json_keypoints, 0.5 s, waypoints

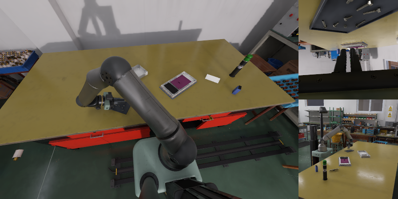R 399 259 66, 15 -87 -47, 99 17 0, 8. Base. Camera 2 139 642, 55 -9 -83, -16 -99 0
{"arm": {"points": [380.9, 363.2, 122.2, 385.2, 256.6, 65.6, 412.8, 261.4, 65.6]}, "base": [0.0, 0.0, 0.000]}

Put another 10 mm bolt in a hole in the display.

{"arm": {"points": [374.9, 374.3, 78.3, 383.2, 265.8, 25.7, 411.5, 271.9, 25.7]}, "base": [0.0, 0.2, 0.000]}
